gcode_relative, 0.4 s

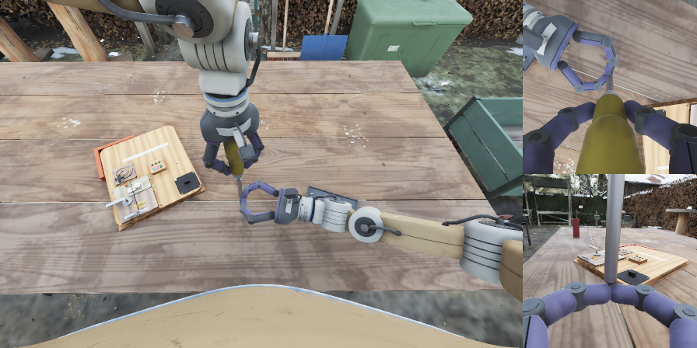R 340 54 99, 20 98 -1, 98 -20 0, 0, tips 0 -7 129, 0 7 130. L 339 47 238, -3 1 -100, -41 91 2, 22, tips 0 19 146, 0 -19 146. Base. Head 0 57. Camera 92 -1 593, 54 0 -84, 0 -100 0

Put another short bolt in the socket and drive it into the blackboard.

T1 G91 G1 X0.0 Y0.0 Z0.0 A0.0 B0.0 C0.0 S0.2
T1 M100 (index) 0.0 1.4 1.0
T2 G91 G1 X-1.3 Y0.2 Z-0.7 A0.0 B0.0 C0.0 S7.2
